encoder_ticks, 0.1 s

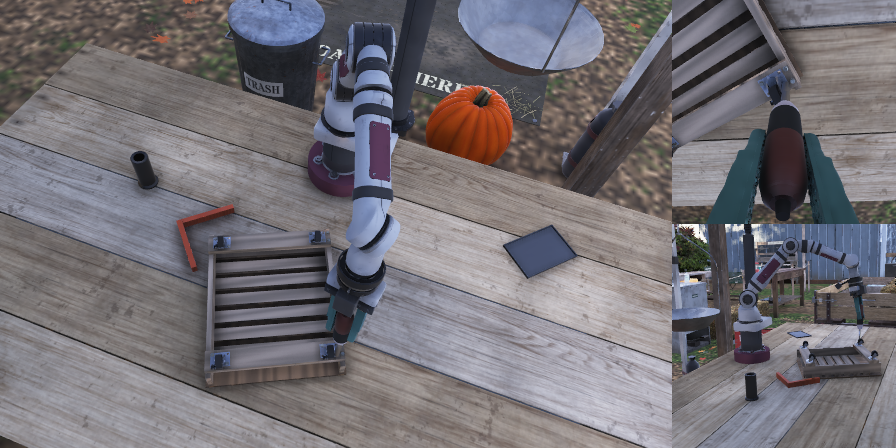R joints -20 35 77 -25 69 13, 483 154 199, 18 -3 -98, 15 99 0, 30. Camera 806 200 986, -54 -13 -83, -33 94 7
1818,2450,2926,1762,2829,2197,30

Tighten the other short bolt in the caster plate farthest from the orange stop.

1818,2449,2912,1755,2853,2187,0
